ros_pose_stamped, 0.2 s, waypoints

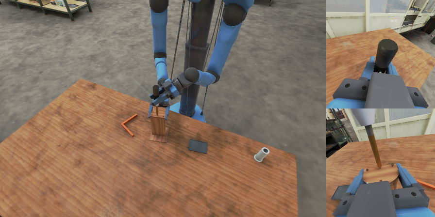R 549 -3 953, 91 27 -30, 28 -96 -1, 86. L 562 -13 1110, 68 -61 -40, -67 -74 1, 35. Base. Camera 1073 289 1724, -59 -29 -76, -43 90 -1
right_pose: {position: {x: 0.5487, y: -0.0028, z: 0.9531}, orientation: {x: -0.800, y: -0.111, z: -0.583, w: 0.085}}
right_gripper: {position: 0.0864}
left_pose: {position: {x: 0.5624, y: -0.0125, z: 1.1096}, orientation: {x: 0.783, y: -0.298, z: 0.509, w: 0.199}}
left_gripper: {position: 0.0348}
base: {forward: 0.0000, left: 0.0000, turn_left: 0.000}

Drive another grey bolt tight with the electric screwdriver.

right_pose: {position: {x: 0.5489, y: -0.0029, z: 0.9529}, orientation: {x: -0.800, y: -0.108, z: -0.583, w: 0.088}}
right_gripper: {position: 0.0764}
left_pose: {position: {x: 0.5628, y: -0.0105, z: 1.1094}, orientation: {x: 0.784, y: -0.297, z: 0.508, w: 0.199}}
left_gripper: {position: 0.0000}
